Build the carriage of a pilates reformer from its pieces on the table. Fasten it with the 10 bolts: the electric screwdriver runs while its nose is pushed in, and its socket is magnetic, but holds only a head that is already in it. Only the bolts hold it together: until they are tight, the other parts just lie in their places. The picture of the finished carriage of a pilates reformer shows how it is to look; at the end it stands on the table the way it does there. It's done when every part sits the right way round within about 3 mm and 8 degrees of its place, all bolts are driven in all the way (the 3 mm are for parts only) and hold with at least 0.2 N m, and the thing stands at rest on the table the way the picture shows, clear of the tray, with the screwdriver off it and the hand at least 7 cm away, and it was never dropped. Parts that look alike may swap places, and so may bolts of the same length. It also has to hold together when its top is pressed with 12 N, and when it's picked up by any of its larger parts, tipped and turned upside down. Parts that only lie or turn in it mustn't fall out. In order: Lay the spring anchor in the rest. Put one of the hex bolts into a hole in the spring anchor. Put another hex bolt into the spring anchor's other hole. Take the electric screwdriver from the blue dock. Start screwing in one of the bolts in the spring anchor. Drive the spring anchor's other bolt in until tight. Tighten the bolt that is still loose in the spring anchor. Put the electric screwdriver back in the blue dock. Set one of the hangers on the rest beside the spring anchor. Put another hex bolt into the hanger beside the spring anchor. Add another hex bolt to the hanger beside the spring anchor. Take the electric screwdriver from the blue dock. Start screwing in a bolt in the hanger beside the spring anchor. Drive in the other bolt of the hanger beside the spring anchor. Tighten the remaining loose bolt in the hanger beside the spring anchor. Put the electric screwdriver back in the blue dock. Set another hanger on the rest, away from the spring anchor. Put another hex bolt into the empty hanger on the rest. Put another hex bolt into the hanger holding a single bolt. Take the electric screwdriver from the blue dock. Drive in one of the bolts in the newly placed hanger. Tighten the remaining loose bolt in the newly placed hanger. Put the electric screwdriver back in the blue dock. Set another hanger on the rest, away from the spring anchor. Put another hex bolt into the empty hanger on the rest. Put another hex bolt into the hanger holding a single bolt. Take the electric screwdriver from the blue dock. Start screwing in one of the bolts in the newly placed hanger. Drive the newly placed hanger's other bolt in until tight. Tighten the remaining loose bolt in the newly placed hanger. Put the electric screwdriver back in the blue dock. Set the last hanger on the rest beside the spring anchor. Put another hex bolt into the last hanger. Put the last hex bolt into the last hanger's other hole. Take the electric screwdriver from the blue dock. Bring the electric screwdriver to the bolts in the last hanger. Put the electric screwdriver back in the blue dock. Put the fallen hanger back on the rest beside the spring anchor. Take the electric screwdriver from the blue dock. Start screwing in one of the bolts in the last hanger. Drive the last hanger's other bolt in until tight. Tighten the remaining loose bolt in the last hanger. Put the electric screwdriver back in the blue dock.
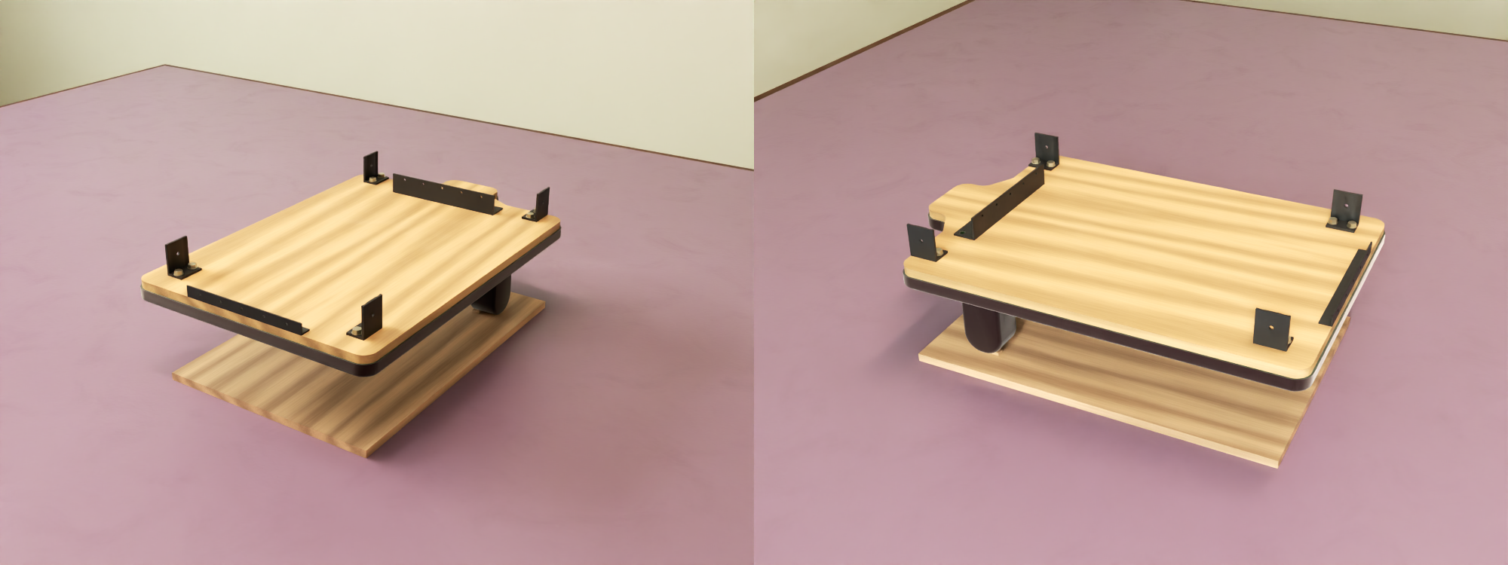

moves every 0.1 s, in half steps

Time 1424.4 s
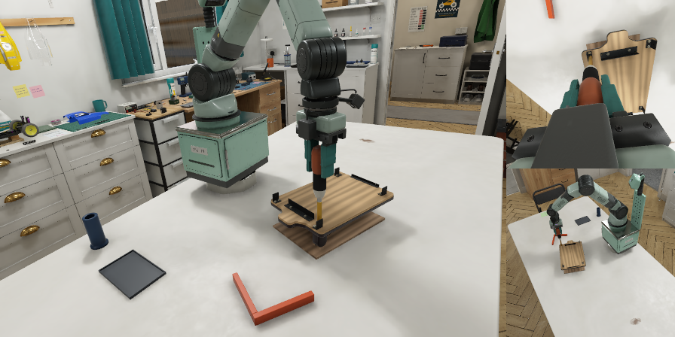C525 R529575403500600500445500584034e510468466

hold
hold
hold
hold
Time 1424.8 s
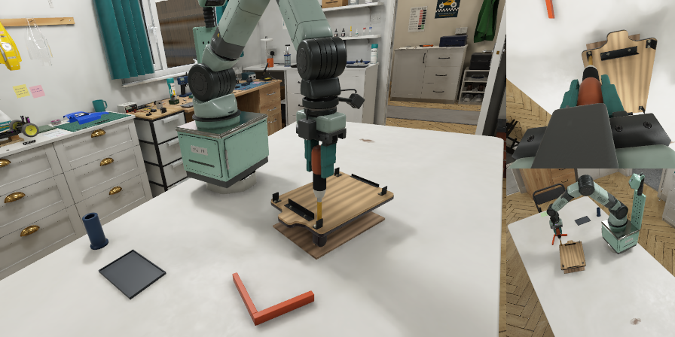C525 R529575403500600500445500584034e510468466

hold
hold
hold
hold
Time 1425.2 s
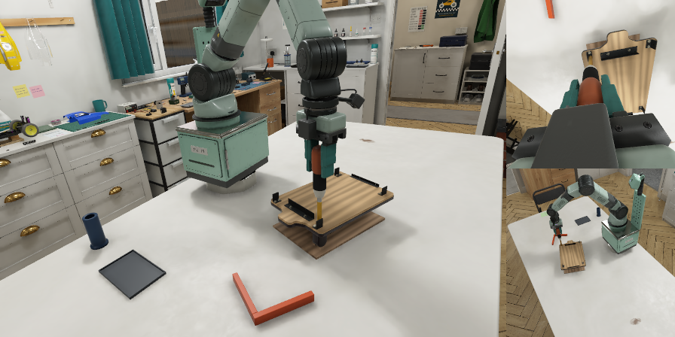C525 R529575403500600500445500584034e510468466

hold
hold
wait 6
R500508500
R500514500
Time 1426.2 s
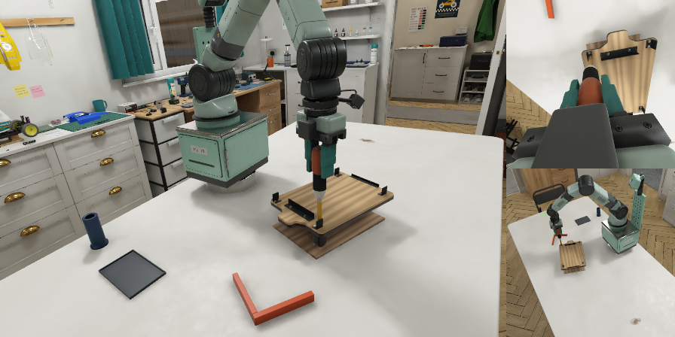C525 R529576403500600500445500584034e510468466

hold
R500504500
R500496500
R500492500
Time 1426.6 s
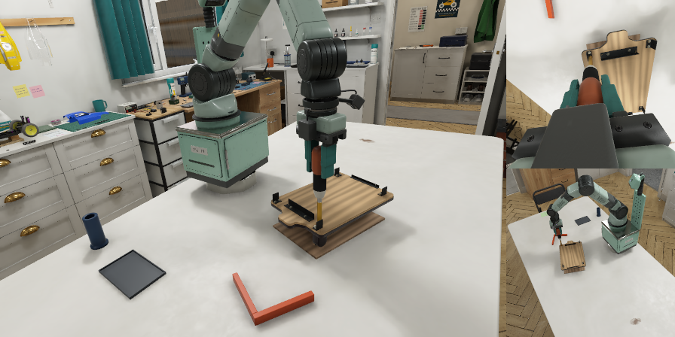C525 R529575403500600500445500584034e510468466

hold
hold
hold
hold
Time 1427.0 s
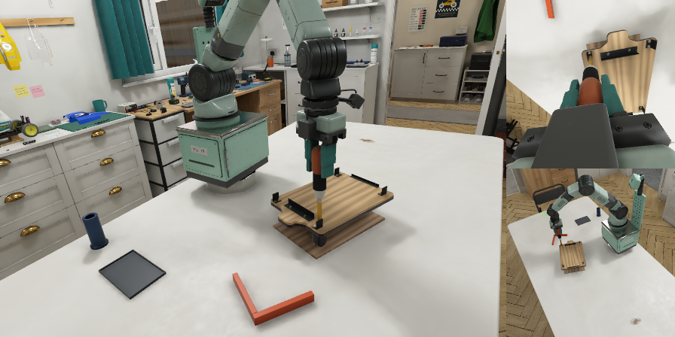C525 R529575404500600500445500584034e510468466

hold
hold
hold
hold
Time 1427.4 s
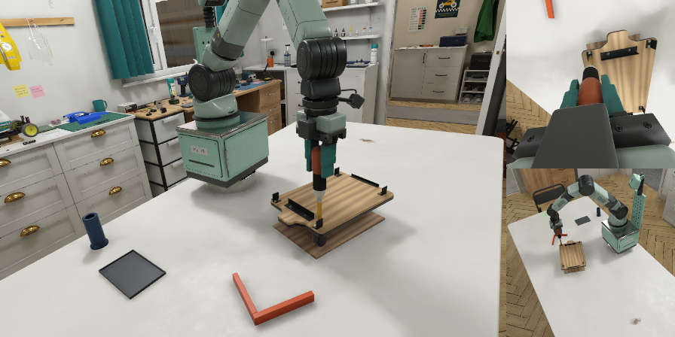C525 R529575404500600500445500584034e510468466

hold
hold
hold
hold
